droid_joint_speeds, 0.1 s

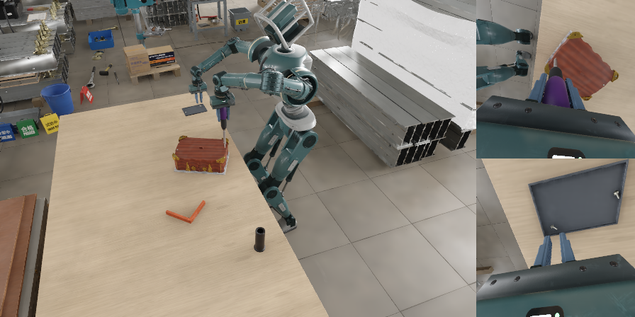R joints 40 77 -63 91 -101 69 -81, 392 -478 33, 1 0 -100, 100 9 1, 17. L joints 127 34 -121 113 -64 72 -23, 399 129 275, 0 0 -100, 100 0 0, 34. Torso joints 399. Base. Camera 767 1464 1185, -24 -72 -65, -95 33 -2

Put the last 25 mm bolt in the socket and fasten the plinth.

[0.00, 0.00, 0.00, 0.00, 0.00, 0.00, 0.00, 0.84, -0.02, -0.02, 0.01, -0.03, 0.00, 0.00, 0.00, 1.00, 0.000, 0.000, 0.000, 0.00]
